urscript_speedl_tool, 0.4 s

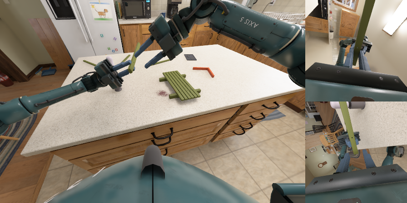R -33 145 352, -77 64 0, 64 77 0, 40. L -87 180 374, 91 -41 -1, -41 -91 0, 17. Base. Head 0 45. Camera 424, 0 71 71, 100 0 0

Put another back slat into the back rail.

speedl(in_tool([0.000, 0.000, 0.000, 0.00, 0.00, 0.00]), a=5) # right
rq_move(163) # right
speedl(in_tool([0.029, -0.018, 0.018, -0.59, 0.01, 0.01]), a=5) # left
rq_move(255) # left
set_base([0.000, 0.000, 0.000])
set_head([0.00, 0.00])
